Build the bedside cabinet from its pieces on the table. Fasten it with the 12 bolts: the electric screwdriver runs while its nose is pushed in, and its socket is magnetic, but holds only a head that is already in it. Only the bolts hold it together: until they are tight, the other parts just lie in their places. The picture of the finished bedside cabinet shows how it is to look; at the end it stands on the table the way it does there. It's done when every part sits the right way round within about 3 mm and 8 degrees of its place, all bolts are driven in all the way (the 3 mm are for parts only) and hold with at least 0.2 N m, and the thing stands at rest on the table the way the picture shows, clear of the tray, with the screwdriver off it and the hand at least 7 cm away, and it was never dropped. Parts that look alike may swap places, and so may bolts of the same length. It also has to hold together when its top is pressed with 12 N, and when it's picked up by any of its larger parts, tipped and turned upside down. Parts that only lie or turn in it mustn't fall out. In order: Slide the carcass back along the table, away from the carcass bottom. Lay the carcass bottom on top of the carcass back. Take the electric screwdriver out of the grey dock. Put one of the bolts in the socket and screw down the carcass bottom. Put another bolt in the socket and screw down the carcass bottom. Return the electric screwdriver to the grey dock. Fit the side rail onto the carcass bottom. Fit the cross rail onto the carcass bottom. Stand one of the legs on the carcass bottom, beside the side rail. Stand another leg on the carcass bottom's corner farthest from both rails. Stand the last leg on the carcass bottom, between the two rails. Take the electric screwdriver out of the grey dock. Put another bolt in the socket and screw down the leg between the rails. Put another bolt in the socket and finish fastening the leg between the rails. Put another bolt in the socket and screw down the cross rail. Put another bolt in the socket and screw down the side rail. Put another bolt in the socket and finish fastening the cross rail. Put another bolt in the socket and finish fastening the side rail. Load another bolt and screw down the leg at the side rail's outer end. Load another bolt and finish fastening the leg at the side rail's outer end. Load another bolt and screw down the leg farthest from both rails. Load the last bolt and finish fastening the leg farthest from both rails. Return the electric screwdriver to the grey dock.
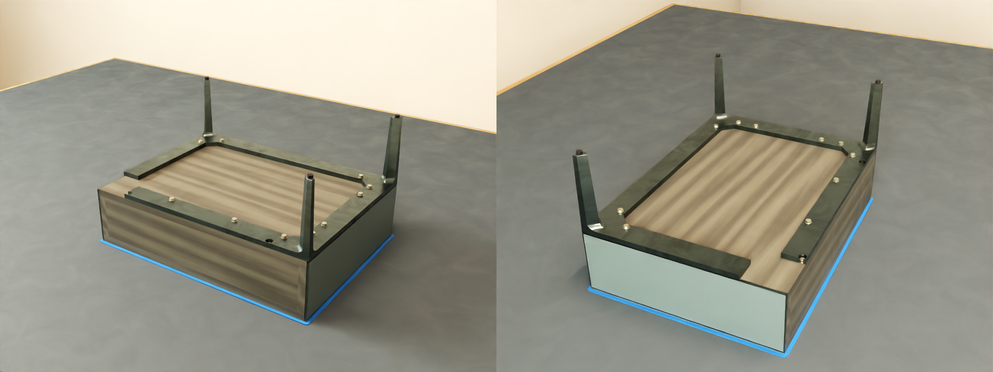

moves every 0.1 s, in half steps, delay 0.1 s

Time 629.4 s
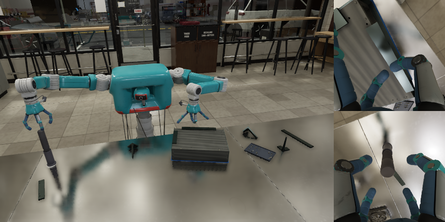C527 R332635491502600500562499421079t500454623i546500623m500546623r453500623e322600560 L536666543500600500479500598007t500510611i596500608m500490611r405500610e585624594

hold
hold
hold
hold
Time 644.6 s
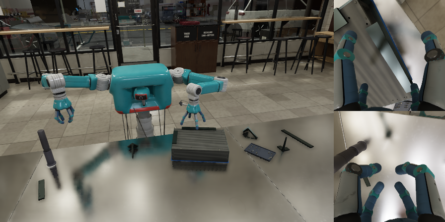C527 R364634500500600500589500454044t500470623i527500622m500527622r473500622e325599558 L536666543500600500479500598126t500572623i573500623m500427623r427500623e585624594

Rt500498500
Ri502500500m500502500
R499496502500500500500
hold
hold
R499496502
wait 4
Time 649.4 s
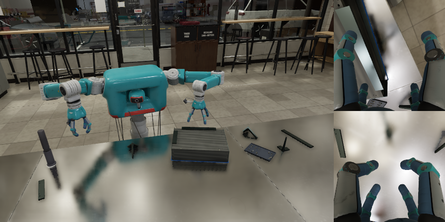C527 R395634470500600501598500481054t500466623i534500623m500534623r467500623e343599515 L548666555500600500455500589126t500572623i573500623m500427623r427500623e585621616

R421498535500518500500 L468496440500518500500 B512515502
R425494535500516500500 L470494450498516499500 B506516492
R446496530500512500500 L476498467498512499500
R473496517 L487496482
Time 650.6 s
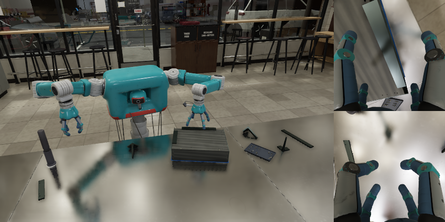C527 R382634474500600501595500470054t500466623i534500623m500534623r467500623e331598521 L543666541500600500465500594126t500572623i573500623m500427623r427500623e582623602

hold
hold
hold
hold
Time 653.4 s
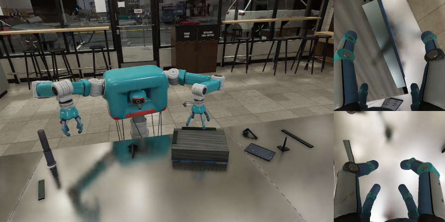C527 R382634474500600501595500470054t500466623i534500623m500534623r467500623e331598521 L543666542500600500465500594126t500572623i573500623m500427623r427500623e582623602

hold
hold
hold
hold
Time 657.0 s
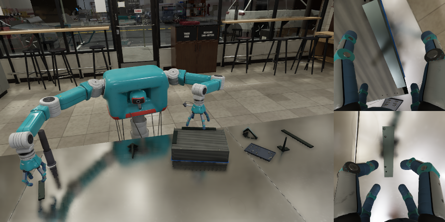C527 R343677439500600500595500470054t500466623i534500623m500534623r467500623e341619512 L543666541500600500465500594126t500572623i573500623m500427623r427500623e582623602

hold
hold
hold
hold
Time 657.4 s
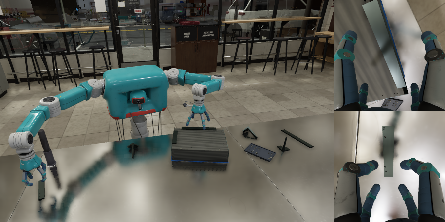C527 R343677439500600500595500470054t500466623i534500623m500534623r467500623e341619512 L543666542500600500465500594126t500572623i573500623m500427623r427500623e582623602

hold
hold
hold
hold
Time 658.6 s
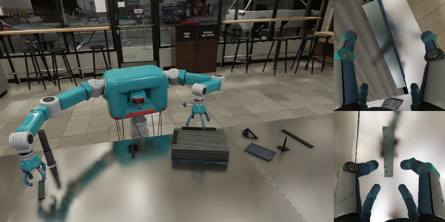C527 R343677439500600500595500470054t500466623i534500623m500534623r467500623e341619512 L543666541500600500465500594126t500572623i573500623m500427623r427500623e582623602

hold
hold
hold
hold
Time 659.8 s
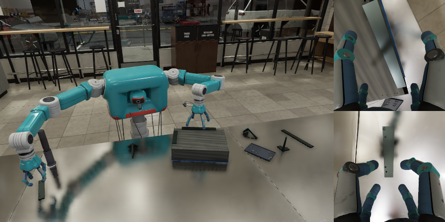C527 R343678439500600500595500470054t500466623i534500623m500534623r467500623e341619512 L543666541500600500465500594126t500572623i573500623m500427623r427500623e582623602

R495522506
R494534511e490508506
R493544514
R491546518
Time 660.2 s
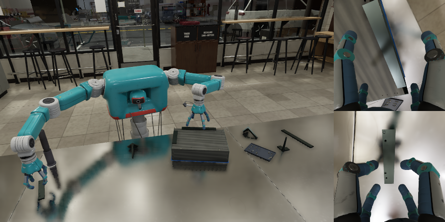C527 R342685441500600500595500470054t500466623i534500623m500534623r467500623e339622513 L543666541500600500465500594126t500572623i573500623m500427623r427500623e582623602

R492542516
R493532510
R497522505
R499512502
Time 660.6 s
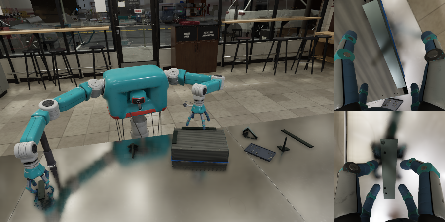C527 R341694443500600500595500470054t500466623i534500623m500534623r467500623e337626514 L543666541500600500465500594126t500572623i573500623m500427623r427500623e582623602

R498504499
hold
R499496502
hold
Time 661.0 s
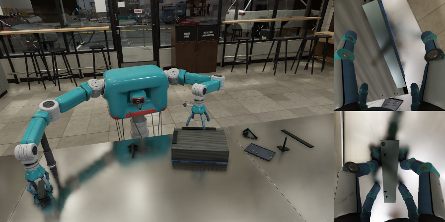C527 R341695443500600500595500470054t500466623i534500623m500534623r467500623e337626514 L543666541500600500465500594126t500572623i573500623m500427623r427500623e582623602

hold
hold
hold
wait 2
R500498500
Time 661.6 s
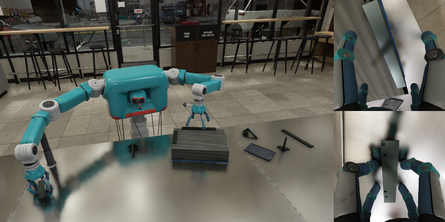C527 R341695443500600500595500470054t500466623i534500623m500534623r467500623e337626514 L543666541500600500465500594126t500572623i573500623m500427623r427500623e582623602

R500500500
hold
R501500503
Rr499500500
R501502503
Rr499500500
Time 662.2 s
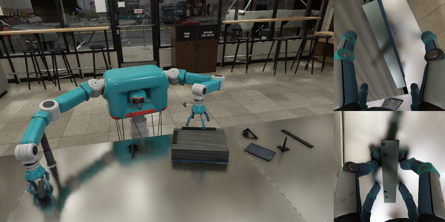C527 R341695443500600500595500470054t500466623i533500623m500534623r466500623e337626514 L543666542500600500465500594126t500572623i573500623m500427623r427500623e582623602

R499498502
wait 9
Rt500505500i496500500m500495500r504500500
R501498503
Rt500505500i495500500r505500500
Rt500504500i495500500m500496500r505500500
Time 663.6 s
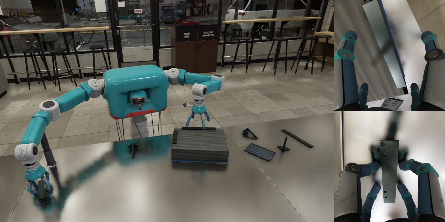C527 R341695443500600500595500470046t500471623i530500623m500530623r469500623e337626514 L543666542500600500465500594126t500572623i573500623m500427623r427500623e582623602

Rt500504499i495500499m500495499r505500499
R500498500t500510497i487500496m500486496r513500496
Rt500516494i479500491m500478491r521500491
Rt500515494i479500491m500479491r520500491
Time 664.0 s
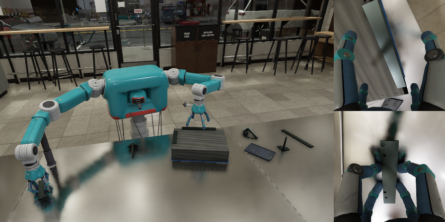C527 R341695443500600500595500470034t500476622i523500621m500523622r476500621e337626514 L543666542500600500465500594126t500572623i573500623m500427623r427500623e582623602

Ri483500492r517500492
Ri482500492r518500492
hold
hold
hold
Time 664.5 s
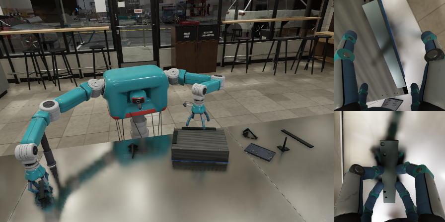C527 R341695443500600500595500470031t500479621i523500622m500523622r476500622e337626514 L543666542500600500465500594126t500572623i573500623m500427623r427500623e582623602

hold
hold
hold
hold
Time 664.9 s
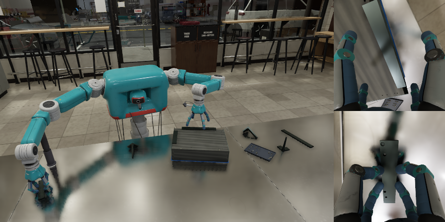C527 R341695443500600500595500470031t500479621i523500622m500523622r476500622e337626514 L543666542500600500465500594126t500572623i573500623m500427623r427500623e582623602

hold
R500494500
R500488500
R499478502
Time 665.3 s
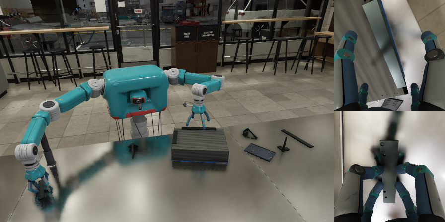C527 R341695443500600501595500470031t500479621i523500622m500523622r476500622e337626514 L543666541500600500465500594126t500572623i573500623m500427623r427500623e582623602

R499468502
R499464502
R498466504
R498474504
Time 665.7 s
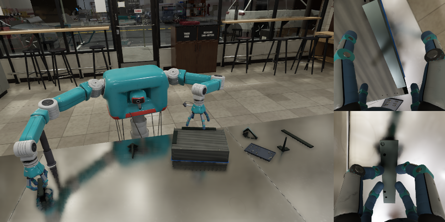C527 R341689443500600500595500470031t500479621i523500622m500523622r476500622e335623515 L543666541500600500465500594126t500572623i573500623m500427623r427500623e582623602

R498482504
hold
hold
hold
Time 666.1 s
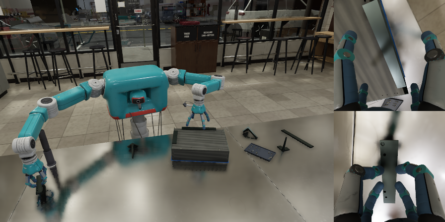C527 R341687444500600500595500470031t500479621i523500622m500523622r476500622e335622515 L543666541500600500465500594126t500572623i573500623m500427623r427500623e582623602

hold
hold
hold
hold
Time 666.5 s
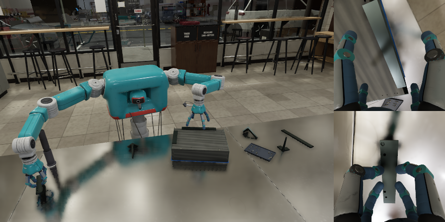C527 R341687444500600500595500470031t500479621i523500622m500523622r476500622e335622515 L543666541500600500465500594126t500572623i573500623m500427623r427500623e582623602

hold
hold
hold
hold
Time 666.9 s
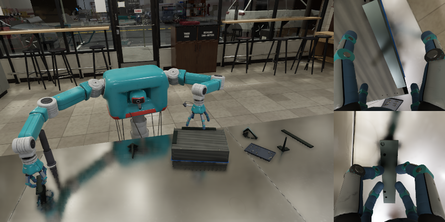C527 R341687444500600500595500470031t500479621i523500622m500523622r476500622e335622515 L543666541500600500465500594126t500572623i573500623m500427623r427500623e582623602

hold
hold
hold
hold
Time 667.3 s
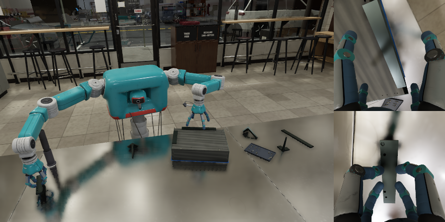C527 R341687444500600500595500470031t500479621i523500622m500523622r476500622e335622515 L543666541500600500465500594126t500572623i573500623m500427623r427500623e582623602

hold
hold
hold
hold
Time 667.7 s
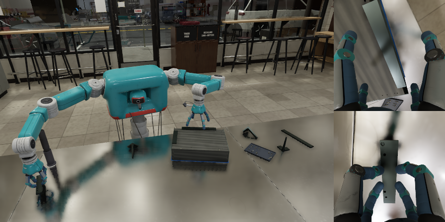C527 R341687444500600500595500470031t500479621i523500622m500523622r476500622e335622515 L543666541500600500465500594126t500572623i573500623m500427623r427500623e582623602

hold
hold
hold
hold
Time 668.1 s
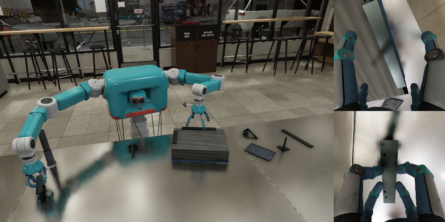C527 R341687444500600500595500470031t500479621i523500622m500523622r476500622e335622515 L543666541500600500465500594126t500572623i573500623m500427623r427500623e582623602

hold
hold
hold
hold
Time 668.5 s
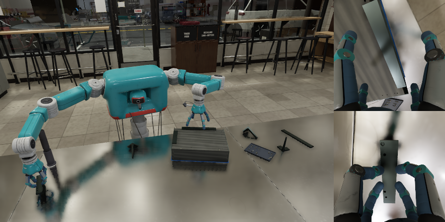C527 R341687444500600500595500470031t500479621i523500622m500523622r476500622e335622515 L543666541500600500465500594126t500572623i573500623m500427623r427500623e582623602

hold
hold
hold
hold
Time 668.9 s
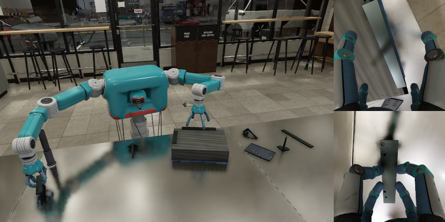C527 R341687444500600500595500470031t500479621i523500622m500523622r476500622e335622515 L543666541500600500465500594126t500572623i573500623m500427623r427500623e582623602

hold
hold
hold
hold
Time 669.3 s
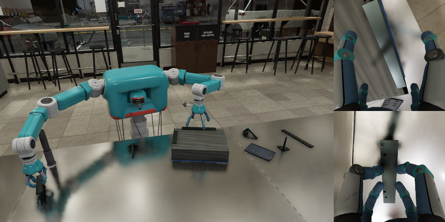C527 R341687444500600500595500470031t500479621i523500622m500523622r476500622e335622515 L543666541500600500465500594126t500572623i573500623m500427623r427500623e582623602

hold
hold
hold
hold
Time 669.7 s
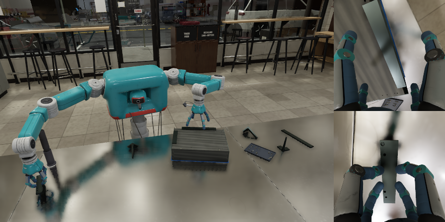C527 R341687444500600500595500470031t500479621i523500622m500523622r476500622e335622515 L543666541500600500465500594126t500572623i573500623m500427623r427500623e582623602

hold
hold
hold
hold
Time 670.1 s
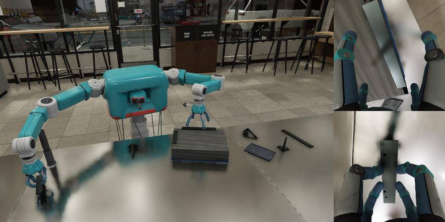C527 R341687444500600500595500470031t500479621i523500622m500523622r476500622e335622515 L543666541500600500465500594126t500572623i573500623m500427623r427500623e582623602

hold
hold
hold
hold
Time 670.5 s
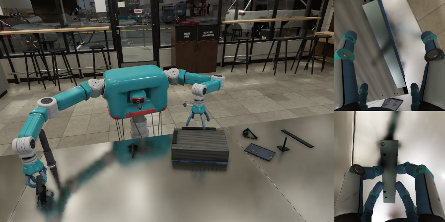C527 R341687444500600500595500470031t500479621i523500622m500523622r476500622e335622515 L543666541500600500465500594126t500572623i573500623m500427623r427500623e582623602

hold
hold
hold
hold
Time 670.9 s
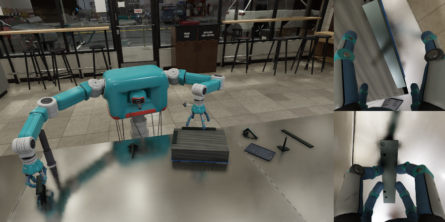C527 R341687444500600500595500470031t500479621i523500622m500523622r476500622e335622515 L543666541500600500465500594126t500572623i573500623m500427623r427500623e582623602

hold
hold
hold
hold
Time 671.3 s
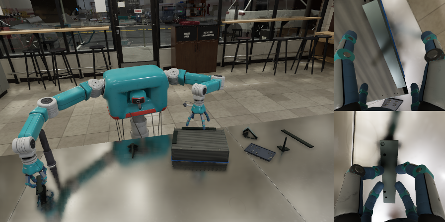C527 R341687444500600500595500470031t500479621i523500622m500523622r476500622e335622515 L543666541500600500465500594126t500572623i573500623m500427623r427500623e582623602

hold
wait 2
R502494501498498499500 L499496502500496500500
R505492503498496499500 L499496502501492503500t500499500i498500500m500501500r501500500
R511494508499494497500 L500494500503486504500
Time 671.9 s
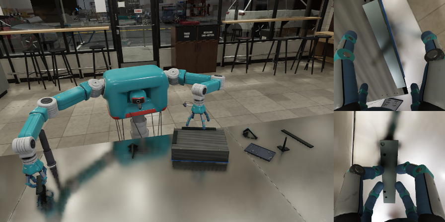C527 R341686443501600500596499471031t500479621i523500622m500523622r476500622e334622515 L543666542500600500463500593126t500572623i573500623m500427623r427500623e582623602

R520494513497492496500 L502494501503478506500t500498500i498500500m500502500r502500500
R528492515497488494500 L500494500504474509500t500499500
R535488516496484491500 L502492501504470509500t500499500i499500500m500502500r501500500
R537490519494484490500 L501492498505470507500t500496502i494500502m500505502r505500502
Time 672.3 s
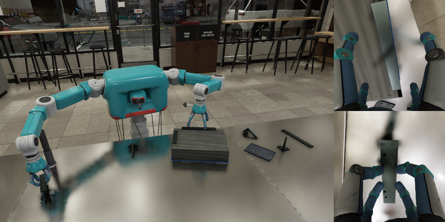C527 R346686446504600498598495478031t500479621i523500622m500523622r476500622e331621518 L543666541494600503448495585126t500570623i571500623m500430623r430500623e582623602

R538490522493484492500 L500492500507470508500t500498500i498500500m500501500r501500500
R540488523494482490500 L500490500504470509500t500497501i495500501m500505501r504500501
R540486523496482491500 L503490499504470509500t500495501i492500502m500509502r508500502
R539488525496482491500 L503492499504470509500t500492502i488500503m500512503r512500503
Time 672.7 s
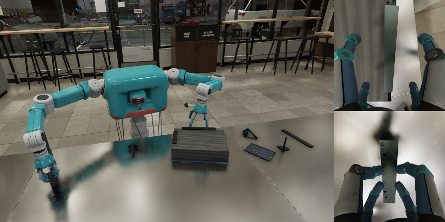C527 R355684450512599495599488492031t500479621i523500622m500523622r476500622e326619522 L544664541487599504430488570120t500567624i566500624m500434624r433500624e582623602

R542488524494482490500 L502494501504470509500t500494501i492500502m500508502r508500502
R540488523494482490500e489486512 L501492503507468508500t500495501i493500501m500507501r508500501
R539490520494482490500 L502490501507468508500t500498500i497500500m500503500r503500500e503498506
R539492520494482490500e492494507 L500492500504470509500t500497500i495500500m500505500r505500500
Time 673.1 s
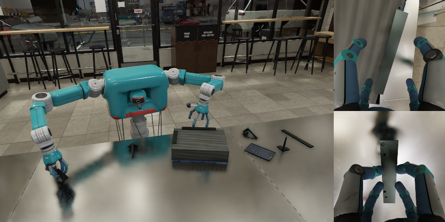C527 R364682455520598492598481506031t500479621i523500622m500523622r476500622e324617524 L544663541479598505416480551103t500560626i556500626m500444626r443500627e583622604

R538496522496482491500 L500496500504470509500t500505498i509500497m500491497r491500497
R539482520494482490500 L503488499505470507500m500490497
R541490526496482491500 L502492501507472508500t500505498i509500497m500491497r492500497
R543490522494482490500 L501492498509472509500
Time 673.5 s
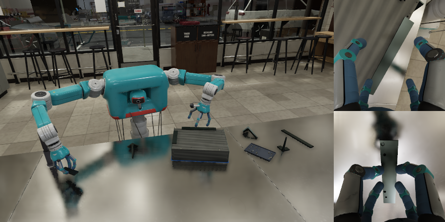C527 R373681460527596492595475520031t500479621i523500622m500523622r476500622e322616526 L544662541472596504409472530112t500563624i562500624m500438624r438500625e583623606

R541490521494482490500 L503492499511472508500t500499499i500500499m500500499r500500499
R537488524493482492500 L502492501512472506500t500499500
R537490524495482493500 L500492500514472507500t500498500i498500500m500501500r501500500
R538490522496482491500 L500492500513472509500t500499500i499500500
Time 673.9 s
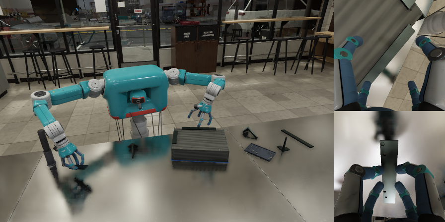C527 R381680464534594491590470532031t500479621i523500622m500523622r477500622e322616526 L544662540466594505407466510112t500563623i563500623m500437623r437500623e583623606

R539490520494482490500 L500492500514472507500t500498500i498500500m500502500r502500500
R539488520494482490500 L502492501514472507500t500497501i494500501m500506501r505500501
R539488520494482490500 L502494501514474507500t500494501i489500501m500511501r510500501
R539488520494482490500 L502494501514474507500t500492501i487500501m500513501r513500501
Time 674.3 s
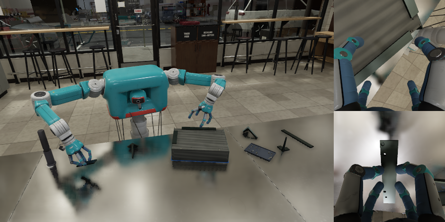C527 R391678469542590493581466547031t500479621i523500622m500523622r477500622e322618526 L544660540458591507410460483106t500560624i559500623m500441623r440500624e583623606

R541490521494482490500 L500494500514472507500i491500501m500509501r509500501
R542490524493484492500 L502494501513472509500t500503499i506500499m500494499r495500499
R543490525491484491500e505498496 L502494501515472510500t500504499i508500499m500492499r493500499
R542490524489484492500 L502492501514472507500
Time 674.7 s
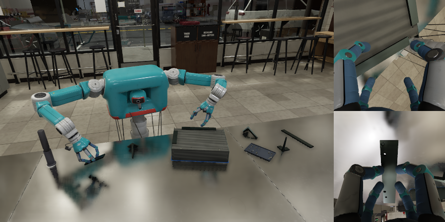C527 R401677473549587494572463559031t500479621i523500622m500523622r477500622e322618525 L544660540451587507419457460096t500556624i553500624m500447624r447500624e583623607

R541490521489486492500 L500492500514474507500t500500499i502500499m500498499r498500499
R540490523489486492500 L500492500516474508500t500499500
R540486523487486491500 L501490498516474508500t500498500i499500500m500501500r501500500
R540486523487486491500 L501490498517474507500t500499500m500501500r501500500
